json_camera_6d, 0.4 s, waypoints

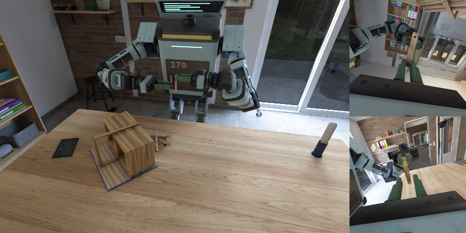R -30 -146 898, 98 12 -18, -21 53 -82, 30. L 15 -179 865, -98 -11 19, -22 53 -82, 13. Base. Camera 1468, 0 -84 -54
{"right": {"position": [-0.030, -0.146, 0.898], "rotation": [0.000, -0.843, -0.539, -0.214, 0.526, -0.823], "gripper": 0.030}, "left": {"position": [0.015, -0.179, 0.865], "rotation": [0.008, 0.841, 0.541, -0.216, 0.530, -0.820], "gripper": 0.013}, "base": [0.000, 0.000, 0.000]}

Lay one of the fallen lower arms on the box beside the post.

{"right": {"position": [-0.004, -0.142, 0.893], "rotation": [-0.006, -0.846, -0.533, -0.214, 0.522, -0.826], "gripper": 0.025}, "left": {"position": [0.016, -0.179, 0.865], "rotation": [0.008, 0.840, 0.542, -0.216, 0.531, -0.819], "gripper": 0.009}, "base": [0.000, 0.000, 0.000]}
